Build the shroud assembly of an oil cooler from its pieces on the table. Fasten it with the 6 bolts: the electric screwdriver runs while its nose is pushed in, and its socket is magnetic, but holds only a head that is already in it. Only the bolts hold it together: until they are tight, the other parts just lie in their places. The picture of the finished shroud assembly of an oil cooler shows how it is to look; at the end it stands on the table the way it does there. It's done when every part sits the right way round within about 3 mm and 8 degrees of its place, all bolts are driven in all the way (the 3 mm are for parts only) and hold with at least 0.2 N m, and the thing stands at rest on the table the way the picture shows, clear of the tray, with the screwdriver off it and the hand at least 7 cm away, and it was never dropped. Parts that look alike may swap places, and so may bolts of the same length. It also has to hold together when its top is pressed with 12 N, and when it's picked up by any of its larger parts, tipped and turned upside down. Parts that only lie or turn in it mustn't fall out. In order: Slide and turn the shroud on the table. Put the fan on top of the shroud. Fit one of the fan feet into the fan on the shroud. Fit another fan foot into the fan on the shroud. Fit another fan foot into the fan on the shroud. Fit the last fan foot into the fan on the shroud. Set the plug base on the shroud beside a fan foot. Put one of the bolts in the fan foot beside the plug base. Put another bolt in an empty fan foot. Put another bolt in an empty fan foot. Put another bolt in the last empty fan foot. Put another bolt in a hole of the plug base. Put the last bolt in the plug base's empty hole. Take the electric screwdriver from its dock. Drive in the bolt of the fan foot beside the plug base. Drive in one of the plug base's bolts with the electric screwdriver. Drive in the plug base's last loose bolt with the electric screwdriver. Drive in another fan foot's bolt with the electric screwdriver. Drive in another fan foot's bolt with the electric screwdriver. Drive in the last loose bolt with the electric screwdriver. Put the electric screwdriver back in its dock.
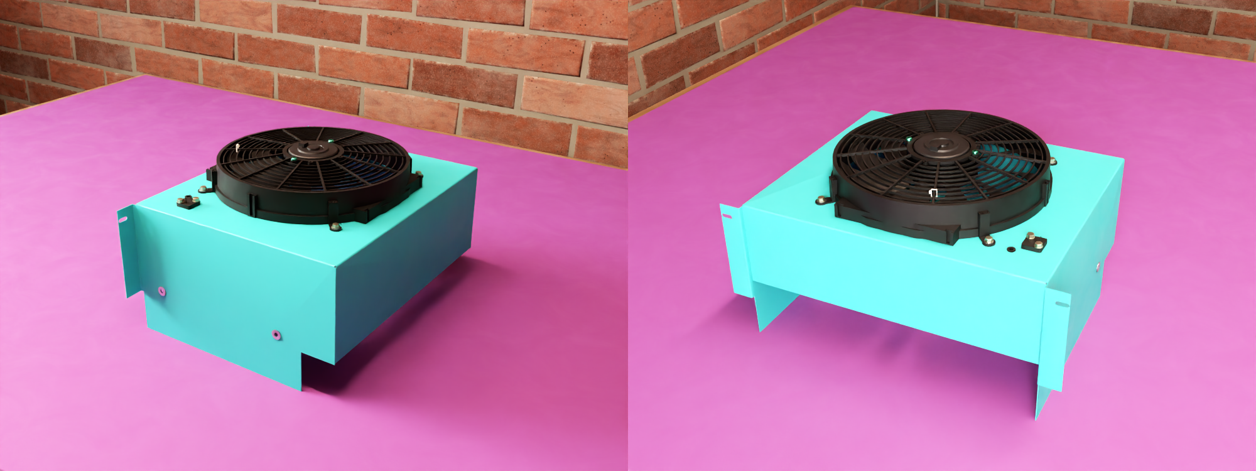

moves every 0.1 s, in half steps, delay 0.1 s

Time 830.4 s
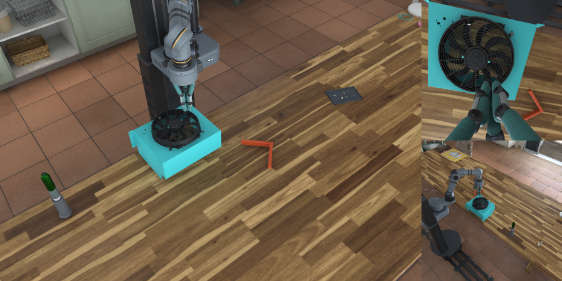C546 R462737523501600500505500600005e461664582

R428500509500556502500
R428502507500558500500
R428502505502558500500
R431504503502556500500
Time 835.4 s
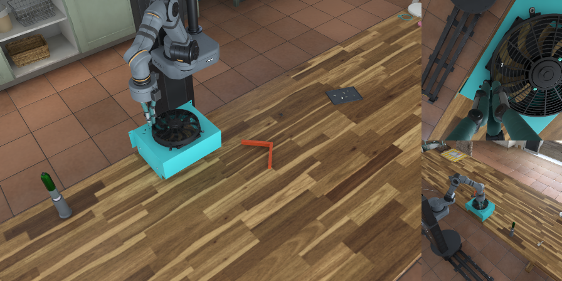C546 R426756525500600500593500537005e447666578

R498502498
hold
hold
hold
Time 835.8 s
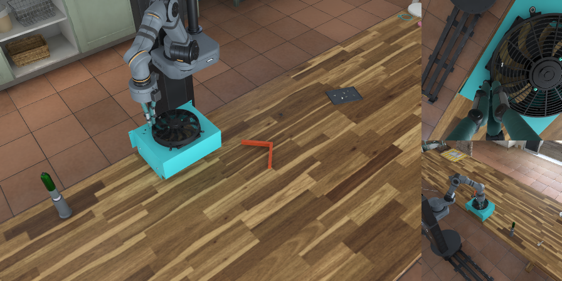C546 R426757525500600500593500537005e447666578

hold
hold
Re488496500
hold
R498500500500500498500
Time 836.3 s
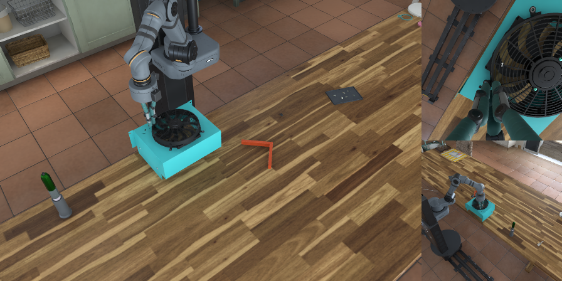C546 R426757525499600500593501537005e446666578

hold
hold
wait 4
R498500498
hold
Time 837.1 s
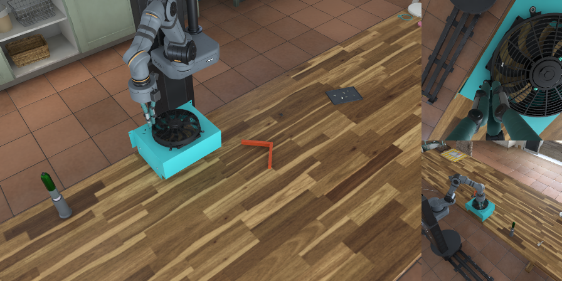C546 R426757525500600500593500537005e445666578

R500500500500500500514
R500500500500500500507
hold
hold
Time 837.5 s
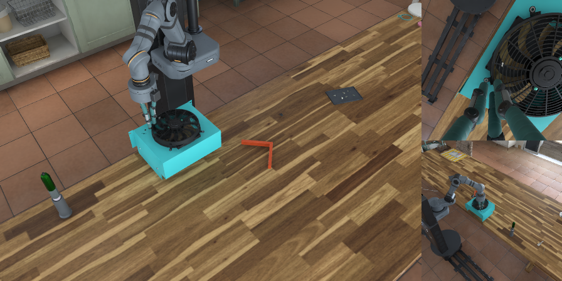C546 R426757525500600500593500537013e445666578

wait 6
R500498500
R500494500
R496492501
R489494502
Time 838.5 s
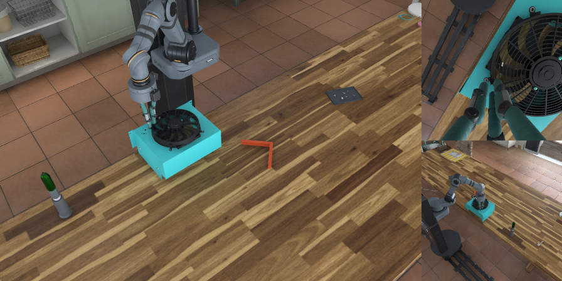C546 R426756525500600500593500537013e445666578

R482496501
R480498501
R484500501
R490500500
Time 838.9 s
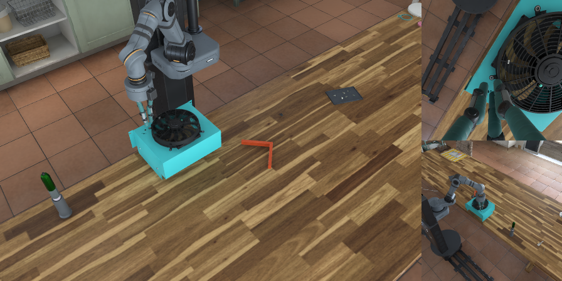C546 R423755525500600500593500537013e443666578

hold
hold
R500500500
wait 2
R500502500
R500506500
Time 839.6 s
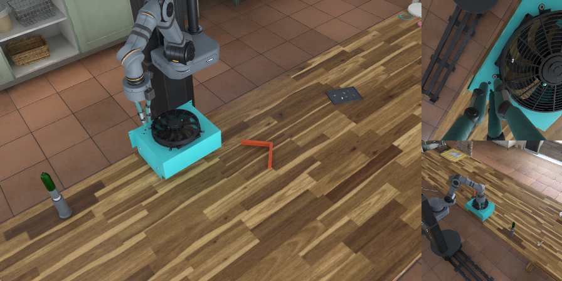C546 R421755525500600500593500537013e442666578

R502510500
R500510500
R500510500
R500510500
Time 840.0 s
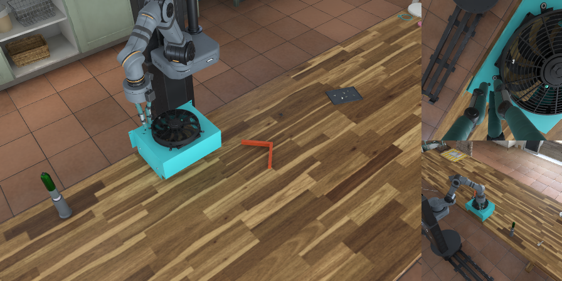C546 R421757525500600500593500537013e442666577

R500508500
hold
hold
hold
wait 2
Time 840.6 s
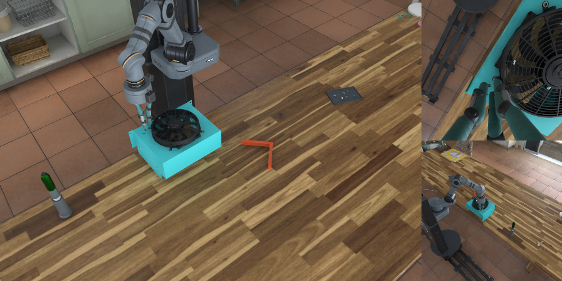C546 R421758525500600500593500537013e442666577

R500502500
hold
R500504500
hold
R500504500
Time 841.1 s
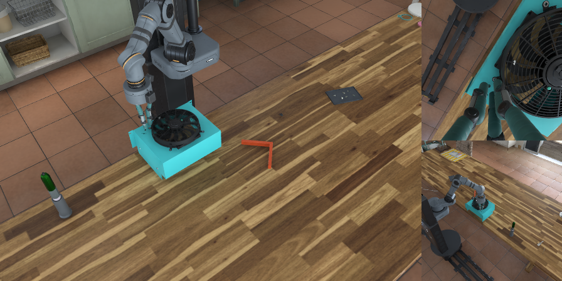C546 R421759525500600500593500537013e442666577

hold
hold
hold
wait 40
R498502500
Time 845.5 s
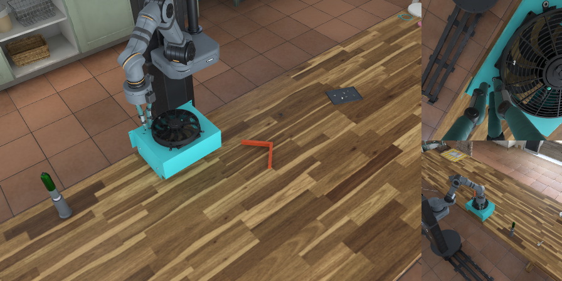C546 R421759525501600500593499537013e442666577

R498496500
R500486500
R506472503
R513460504
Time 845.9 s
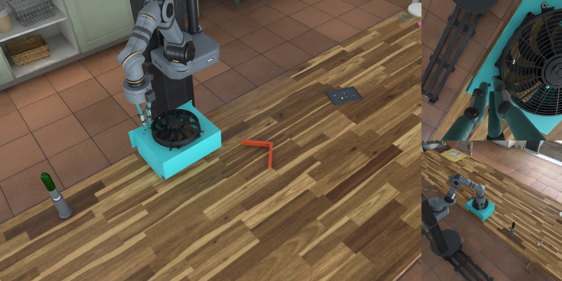C546 R421757526500600500593499537013e442666577

R539450512
R567448523500500500504
R587456528
R594466530
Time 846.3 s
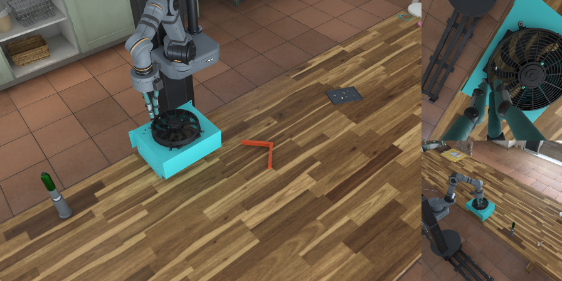C546 R432746529500600499593500537016e448663584

R594480530
R596490530
R598496532
R600498532
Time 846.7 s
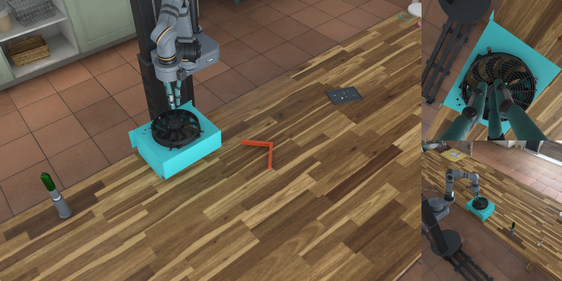C546 R453742536500600499593500537017e459660593

R600500532
R600500530
R598500530
R596500532
